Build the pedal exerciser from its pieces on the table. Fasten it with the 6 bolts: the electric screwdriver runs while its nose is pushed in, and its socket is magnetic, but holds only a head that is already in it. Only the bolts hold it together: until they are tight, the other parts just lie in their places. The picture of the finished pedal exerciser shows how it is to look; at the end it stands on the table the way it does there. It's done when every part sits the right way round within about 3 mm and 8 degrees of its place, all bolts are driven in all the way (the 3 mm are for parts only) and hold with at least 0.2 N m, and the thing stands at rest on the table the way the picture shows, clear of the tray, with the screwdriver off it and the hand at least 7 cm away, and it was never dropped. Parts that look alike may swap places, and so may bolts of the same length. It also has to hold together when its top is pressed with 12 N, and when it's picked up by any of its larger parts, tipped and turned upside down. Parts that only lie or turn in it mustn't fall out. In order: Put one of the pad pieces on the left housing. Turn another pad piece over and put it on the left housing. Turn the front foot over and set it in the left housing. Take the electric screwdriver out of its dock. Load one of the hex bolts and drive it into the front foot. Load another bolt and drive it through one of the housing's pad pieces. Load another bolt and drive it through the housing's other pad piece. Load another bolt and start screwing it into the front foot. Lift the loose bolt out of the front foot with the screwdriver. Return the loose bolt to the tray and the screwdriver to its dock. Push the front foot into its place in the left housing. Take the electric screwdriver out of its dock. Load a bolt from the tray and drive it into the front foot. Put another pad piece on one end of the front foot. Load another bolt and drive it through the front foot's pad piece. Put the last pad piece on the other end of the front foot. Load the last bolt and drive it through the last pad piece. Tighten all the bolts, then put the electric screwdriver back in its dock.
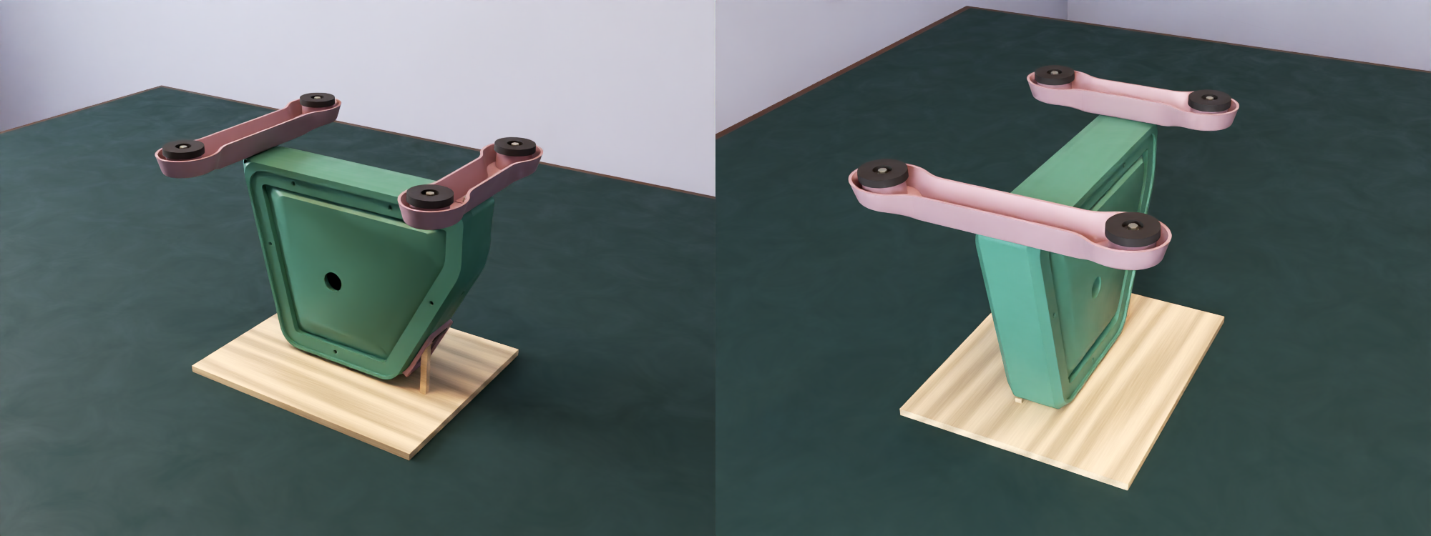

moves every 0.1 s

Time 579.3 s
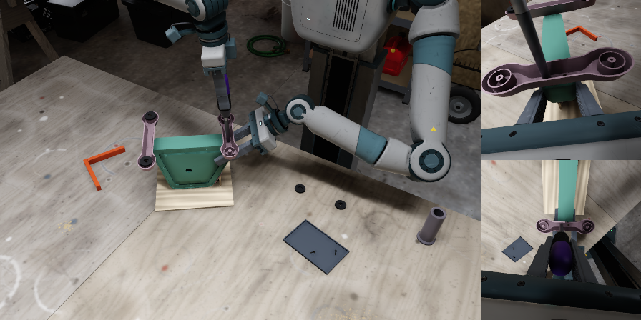C544 R493661471512599505502494600033e434604535 L485711476418556495491497600047e619691451

R501497499505500502500
R501497496507499502500
R502498494510499502500
R501498493510499502500
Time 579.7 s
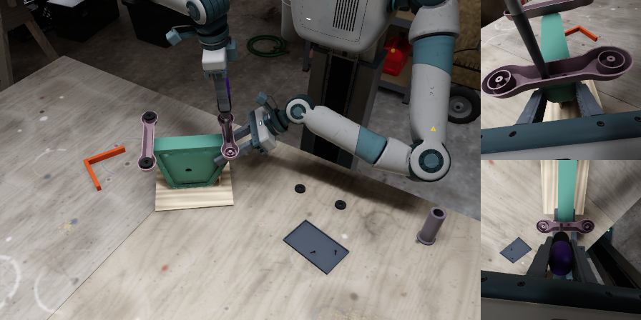C544 R493661470511599509502491600033e436604532 L485711476418556495491497600047e618691451

R501498495509500502500
hold
R499498501506500501500
hold
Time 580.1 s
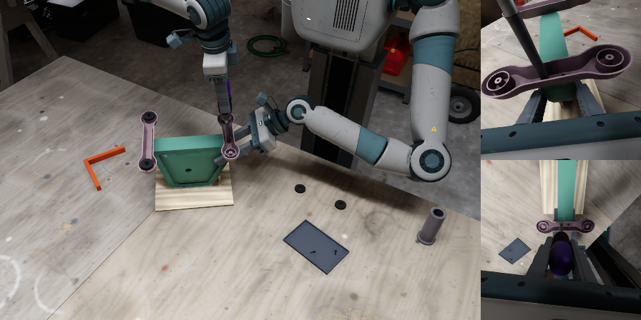C544 R493661468511599512502488599033e438604529 L485711475418556495491497600048e619690451

hold
hold
hold
hold
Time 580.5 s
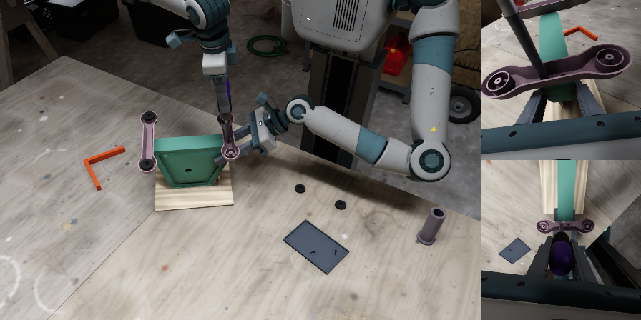C544 R493661468511599512502488599033e437604529 L485711475418557495491497600048e618690451

hold
hold
hold
hold
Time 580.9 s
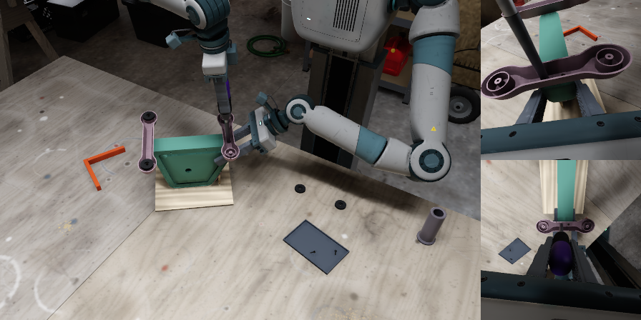C544 R493661468511599512502488599033e438604529 L485711475418557495491497600048e618690451

R500499500507500502500
R500499497509500502500
R500499494512499502500e520495476
R500500493513499502500e523492474
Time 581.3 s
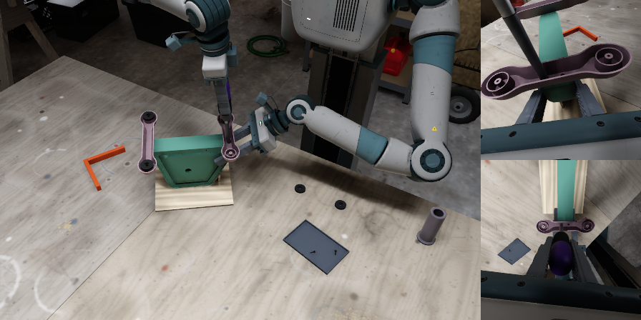C544 R493661466511598515502485599033e439604527 L485710475418557495492496600049e619690450

R500501496512499502500
hold
hold
hold
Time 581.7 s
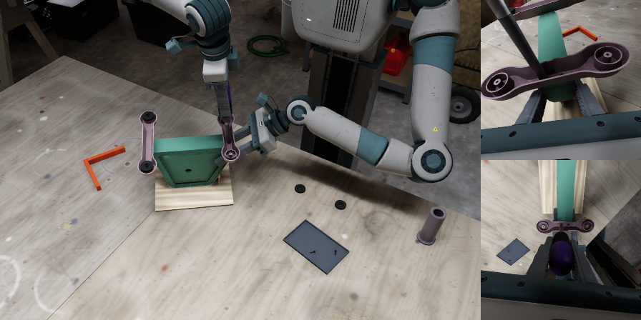C544 R494661465510598517502482598033e441602525 L485710474418557496492497600049e619690450

hold
hold
hold
hold
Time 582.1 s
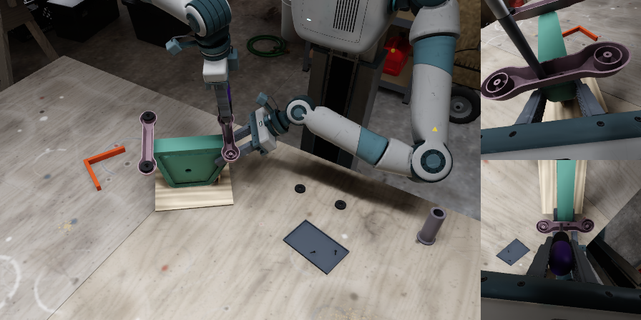C544 R494661465510598518502482598033e441601525 L485710474418557495492497600050e618690450

hold
hold
hold
hold
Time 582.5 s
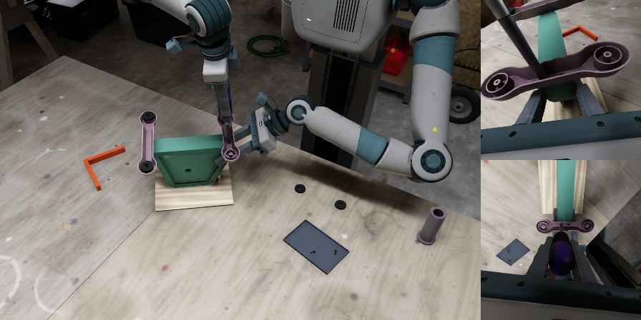C544 R494661465510598518502482598033e442601525 L485710474418557495492497600050e618690450

hold
hold
hold
hold
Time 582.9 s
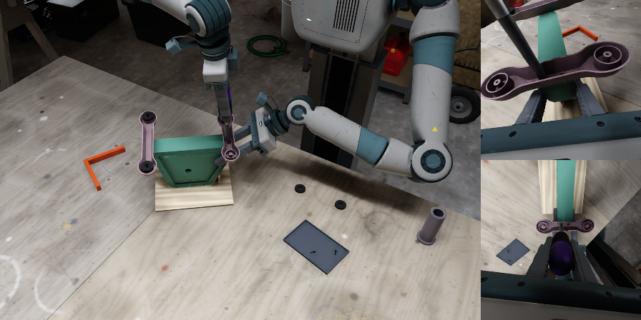C544 R494661465510598518502482598033e442601525 L485710474418557495492497600050e618690450

hold
hold
hold
hold
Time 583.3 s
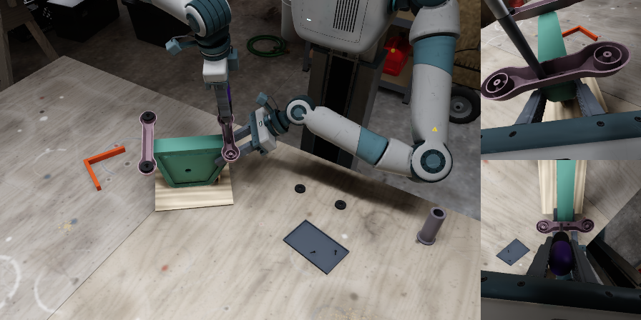C544 R494661465510598518502482598033e442601525 L485710474418557495492497600050e618690450

hold
hold
hold
hold
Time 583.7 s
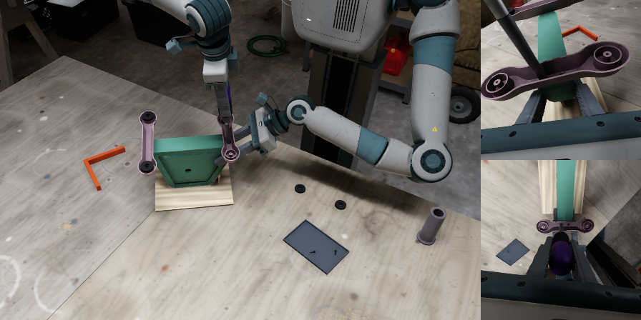C544 R494661465510598518502482598033e442601525 L485710474418557495492497600050e618690450

hold
hold
hold
hold
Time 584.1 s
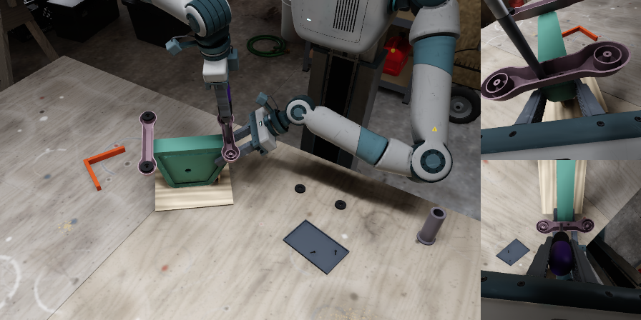C544 R494661465510598518502482598033e442601525 L485710474418557495492497600050e618690450

hold
hold
hold
hold
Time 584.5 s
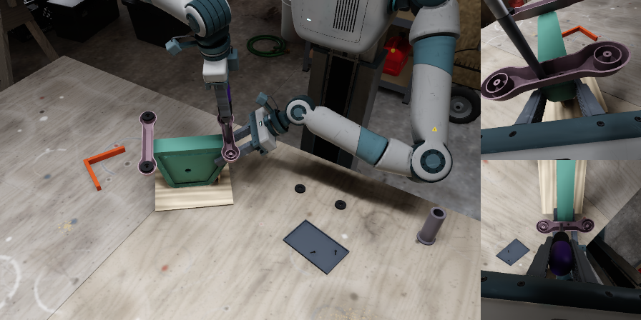C544 R494661465510598518502482598033e442601525 L485710474418557495492497600050e618690450

hold
hold
hold
hold
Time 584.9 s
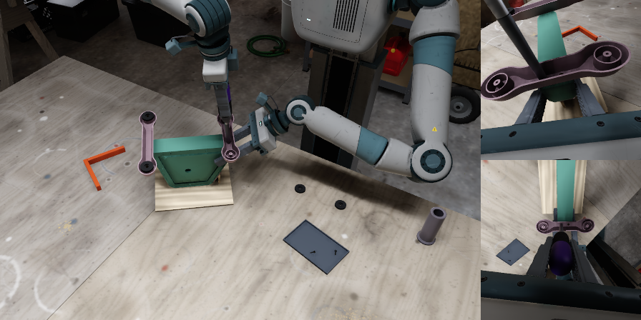C544 R493661465510598518502482598033e441601525 L485710474418557495492497600050e618690450

hold
hold
hold
hold
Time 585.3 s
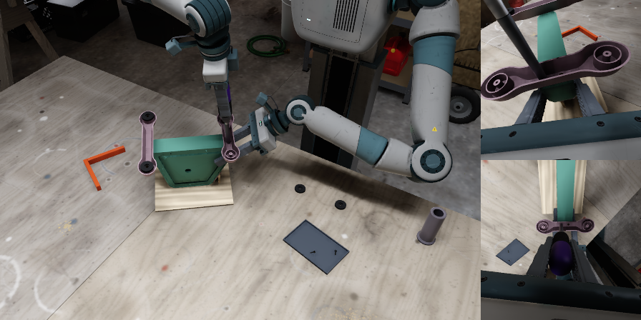C544 R493661465510598518502482598033e442601525 L485710474418557495492497600050e618690450

hold
hold
hold
hold
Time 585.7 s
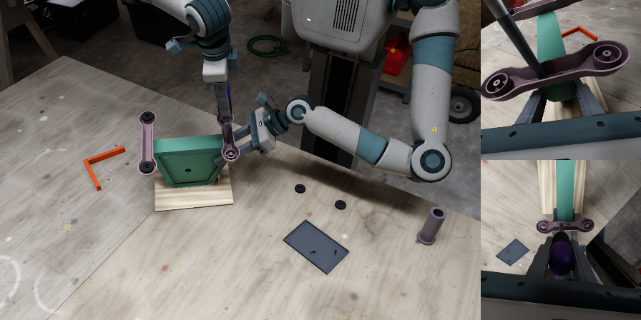C544 R493661465510598518502481598033e442601525 L485710475418557495492497600050e618690450

hold
hold
hold
hold
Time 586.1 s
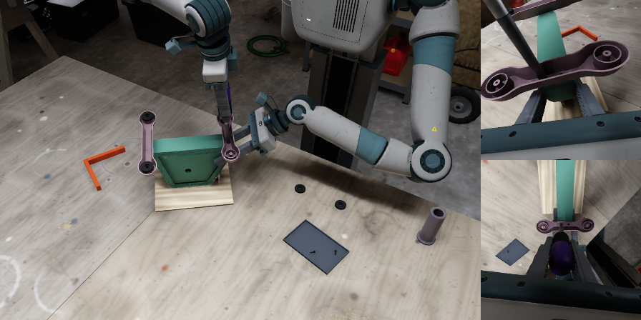C544 R493661465510598518502482598033e442601525 L485710475418557495492497600050e618690450

hold
hold
hold
R499501506505500501500
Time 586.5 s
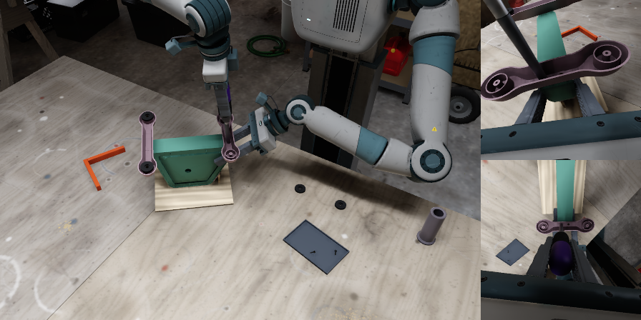C544 R493661465510598518502482598033e442601525 L485710475418557495492497600050e618690450

R498500509502500501500
R498499512499500501500
R498499514497499501500
R498499514496499501500
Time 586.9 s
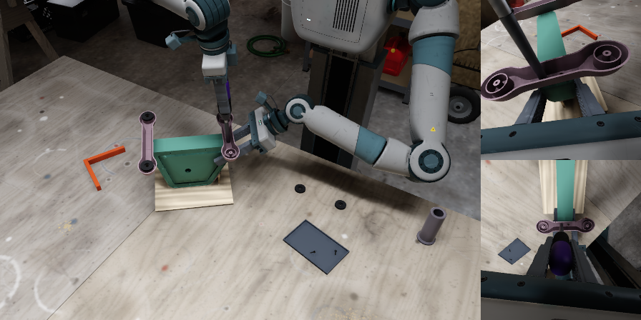C544 R493661468511599512502487599033e439602529 L485711475418557494492499600050e618690450

R498499513495499501500
R498499513495500501500
R498499513494500501500
R498499512493500501500
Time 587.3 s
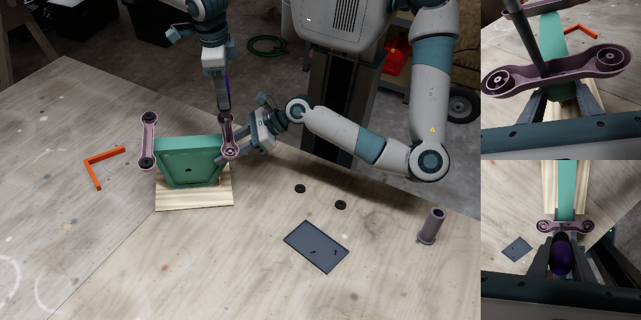C544 R493661471512599505502495600032e434602535 L485711476418557494492499600048e618691451

R499500511493500501500
R499501510494500501500 L501500501
R499501508495500501500
R499502506496500501500
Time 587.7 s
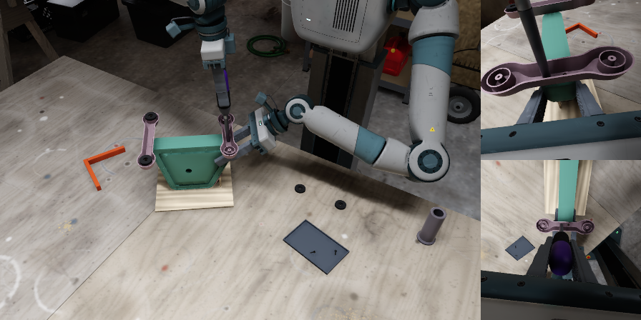C544 R492661474513599499502501600033e431603540 L485712476418557494492500600047e618691451

R500503505496500501500
hold
hold
hold
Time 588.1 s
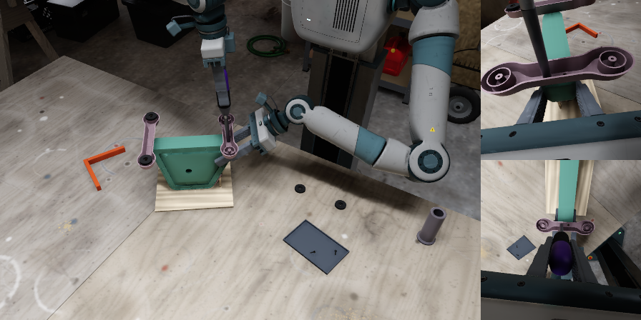C544 R492662475513599496502504600033e429604542 L485712476418557494492500600047e618691451

R500502501
R500501501
hold
hold
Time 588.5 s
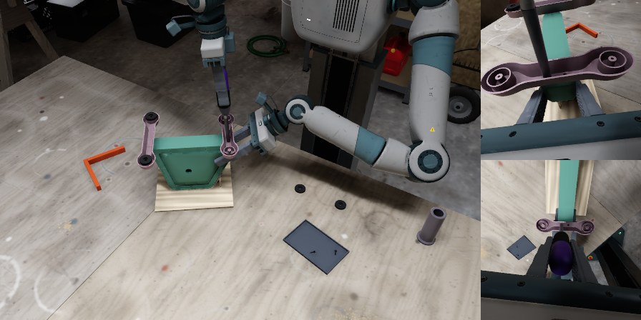C544 R492662475513599496502504600033e429604542 L485712476418557494492500600047e618691451

hold
hold
hold
hold
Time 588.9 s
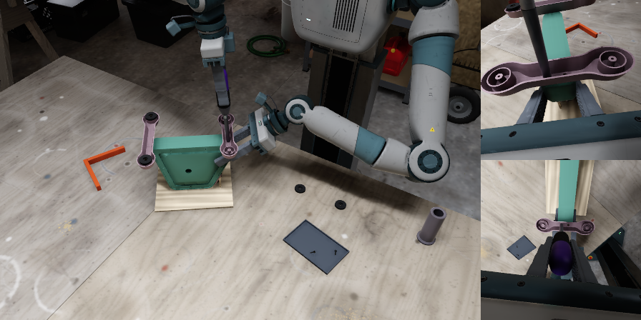C544 R492662475513599496502504600033e429604543 L485712476418557494492500600047e618691451

hold
hold
hold
hold
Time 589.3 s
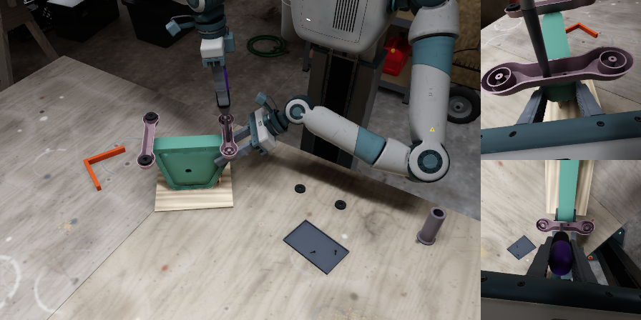C544 R492662475513599496502504600032e429604543 L485712476418557494492500600047e618691451

R501502501
R500501501
hold
hold
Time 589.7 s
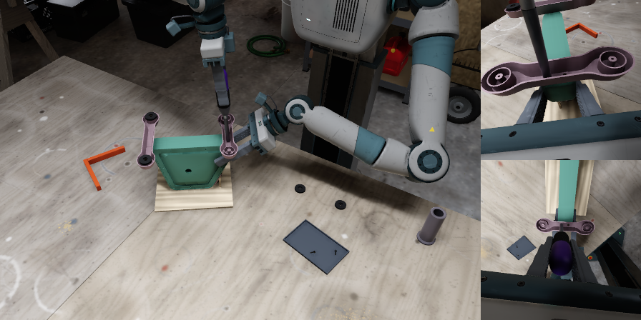C544 R492662475513599496502504600032e429604543 L485712476418557494492500600047e618691451

hold
hold
hold
hold
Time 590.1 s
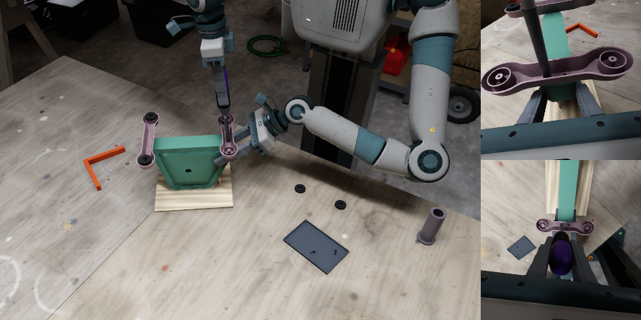C544 R492662475513599496502504600033e429604543 L485712476418557494493500600047e618691451

hold
hold
hold
R501501501
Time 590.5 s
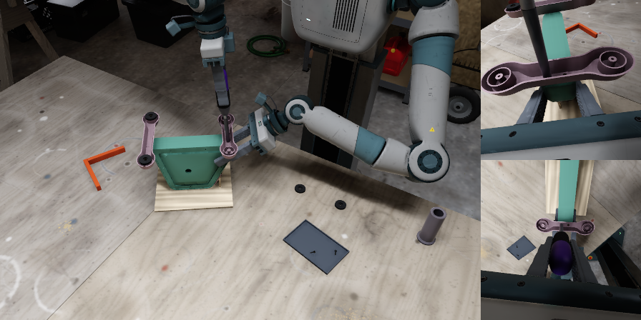C544 R492662475513599496502504600032e429604542 L485712476418557494493500600047e618691451

hold
hold
hold
hold
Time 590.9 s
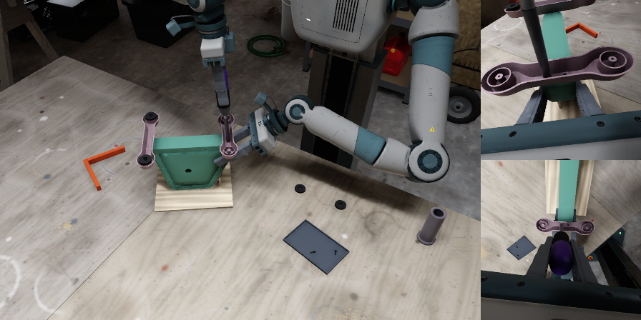C544 R492662475513599496502504600033e429604542 L485712476418557494493500600047e618691451

hold
hold
hold
R501502501
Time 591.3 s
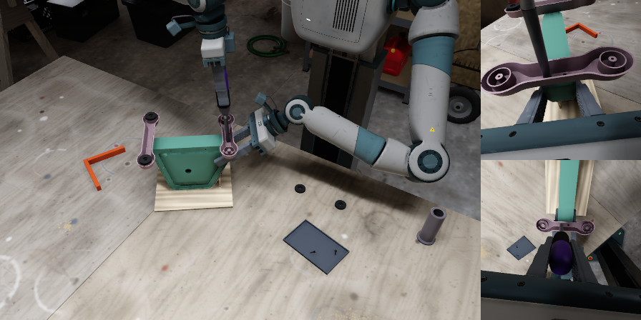C544 R492662475512599496502504600033e429604542 L485712476418557494493500600047e618691451

R500501501
Re501499499
hold
R501501501
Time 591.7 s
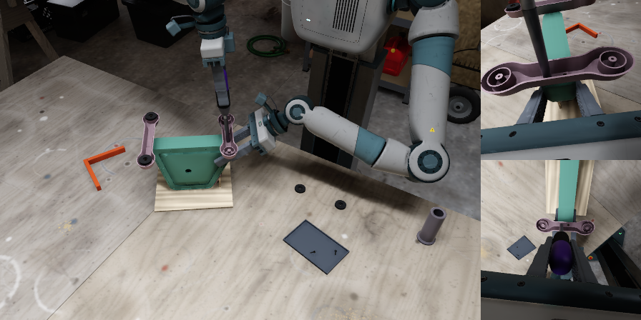C544 R492662475513599496502504600033e429603543 L485712476418557494493500600047e618691451

hold
hold
hold
hold
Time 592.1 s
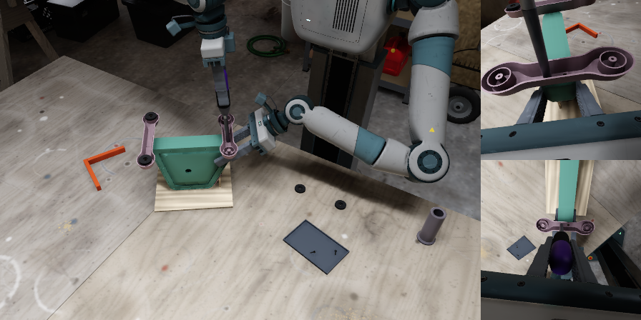C544 R492662475513599496502504600033e429603543 L485712476418557494492500600047e618691451

hold
hold
hold
hold
